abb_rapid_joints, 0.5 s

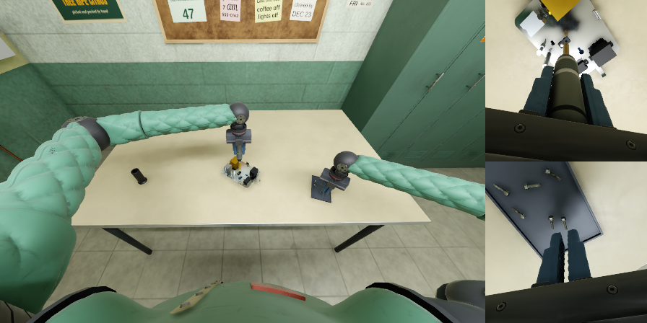R joints 42 73 -68 120 66 -76 -97, 567 -419 46, -1 1 -100, -58 -81 0, 6. L joints 77 30 -88 106 77 -88 76, 711 6 179, 0 0 -100, 0 -100 0, 30. Torso joints 736. Base. Head -1 47. Camera 142 -5 734, 67 -1 -74, -1 -100 0
T_ROB_R: MoveAbsJ [42.1,72.9,-67.6,120.2,66.3,-76.5,-97.0], vmax, fine, tool0;
T_ROB_R: g_MoveTo 6.4;
T_ROB_L: MoveAbsJ [76.7,30.4,-88.1,106.1,77.2,-88.1,75.8], vmax, fine, tool0;
T_ROB_L: g_MoveTo 29.7;
Set_torso [736.0];
Set_base [0.0,0.0,0.0];
Set_head [-0.6,47.3];

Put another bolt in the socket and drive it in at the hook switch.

T_ROB_R: g_MoveTo 8.2;
T_ROB_L: MoveAbsJ [76.0,30.4,-88.4,105.8,76.5,-87.6,75.6], vmax, fine, tool0;
T_ROB_L: g_MoveTo 0.2;
